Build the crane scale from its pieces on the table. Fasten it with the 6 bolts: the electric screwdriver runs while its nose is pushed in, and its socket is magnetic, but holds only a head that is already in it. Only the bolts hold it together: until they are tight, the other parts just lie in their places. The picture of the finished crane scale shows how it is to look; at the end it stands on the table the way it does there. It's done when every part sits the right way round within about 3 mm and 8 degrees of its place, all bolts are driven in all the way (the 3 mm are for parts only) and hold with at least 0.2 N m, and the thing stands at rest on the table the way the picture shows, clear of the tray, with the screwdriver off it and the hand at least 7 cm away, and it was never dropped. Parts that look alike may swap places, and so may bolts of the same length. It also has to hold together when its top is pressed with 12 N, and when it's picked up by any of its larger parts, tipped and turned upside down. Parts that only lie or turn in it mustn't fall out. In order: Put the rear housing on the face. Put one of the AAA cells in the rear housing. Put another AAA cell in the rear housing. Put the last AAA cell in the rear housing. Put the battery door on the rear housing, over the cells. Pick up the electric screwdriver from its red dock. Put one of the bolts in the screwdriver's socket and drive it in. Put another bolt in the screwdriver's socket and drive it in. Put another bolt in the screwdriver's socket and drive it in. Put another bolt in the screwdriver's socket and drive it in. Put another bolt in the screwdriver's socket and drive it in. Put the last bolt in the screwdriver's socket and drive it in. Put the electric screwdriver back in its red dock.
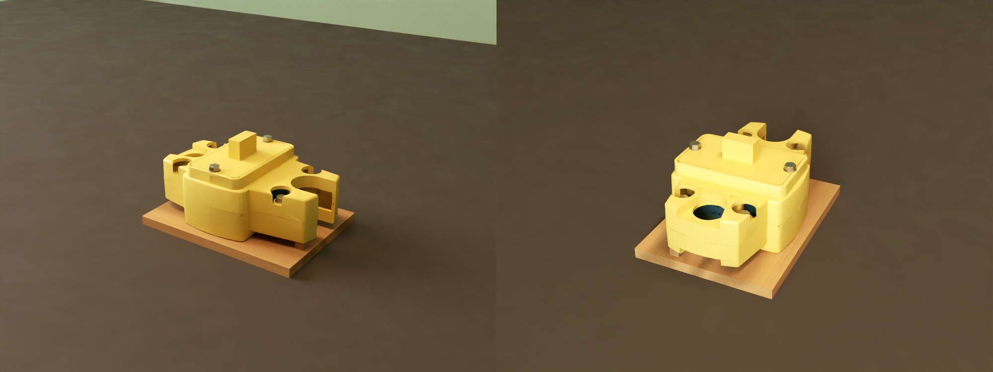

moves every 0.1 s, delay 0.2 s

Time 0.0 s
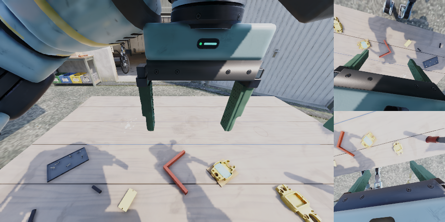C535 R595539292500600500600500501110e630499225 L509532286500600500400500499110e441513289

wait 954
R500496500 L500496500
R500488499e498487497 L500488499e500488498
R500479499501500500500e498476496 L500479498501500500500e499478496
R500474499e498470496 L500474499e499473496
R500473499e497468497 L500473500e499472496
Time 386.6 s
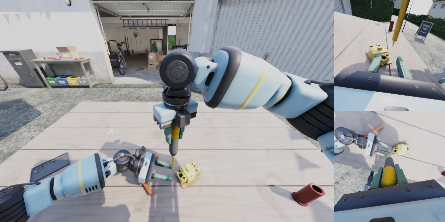C535 R509570313500600501588500548031e584532296 L509623313597523488487500401044e397593275

R516517498 L525499497501500506507
R508520499 L521501497501500505500
R502517500 L515502499500500504500
R499514500 L507505499
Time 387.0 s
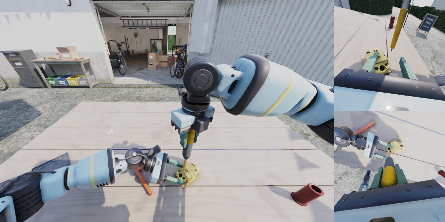C535 R519576312500600500588500548031e592536294 L520623312594531487486501401060e404588282

R499509500 L501508500
L500508499
L500506500
L500506500
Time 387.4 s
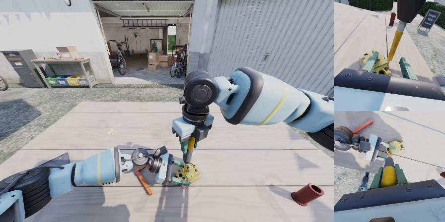C535 R519582312500600500588500548031e593539295 L523625312593534487486500401060e406589283

L499507500
hold
hold
hold
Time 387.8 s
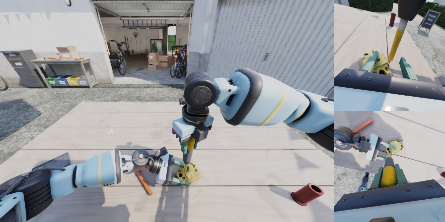C535 R519582313500600500588500548031e593539295 L523626312594533488486501401060e406590282

hold
hold
hold
hold
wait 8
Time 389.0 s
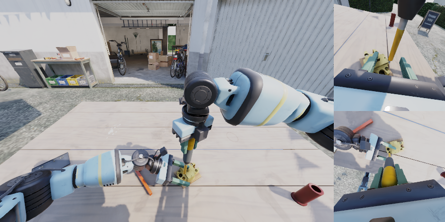C535 R519581313500600500588500548031e593539295 L523626312594532488486502401060e406590282

hold
hold
hold
hold
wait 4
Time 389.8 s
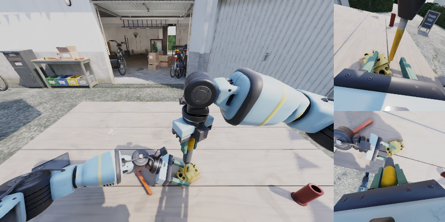C535 R519581313500600500588500548031e593539295 L523626312594532488486502401060e406590282

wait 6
R500503501
R500507501
R500512501
R500516501
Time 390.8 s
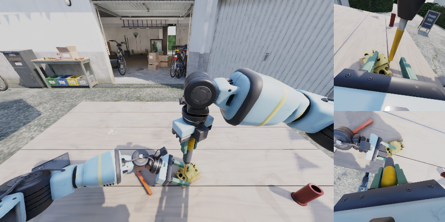C535 R519583313500600500588500548031e593540295 L523626312594532488486502401060e406590282

R501515501
R501510500e502502500
R500506500
R500503500
